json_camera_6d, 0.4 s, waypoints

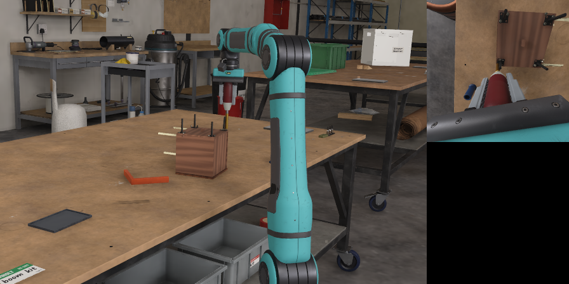R 53 -152 2085, -3 98 21, -99 -5 9, 35. Base. Camera 555, 3 -98 -21
{"arm": {"position": [0.053, -0.152, 2.085], "rotation": [-0.098, 0.211, -0.973, -0.995, -0.054, 0.088], "gripper": 0.035}, "base": [0.000, 0.000, 0.000]}

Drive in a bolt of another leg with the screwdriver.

{"arm": {"position": [0.053, -0.153, 2.085], "rotation": [-0.098, 0.212, -0.972, -0.995, -0.054, 0.088], "gripper": 0.000}, "base": [0.000, 0.000, 0.000]}
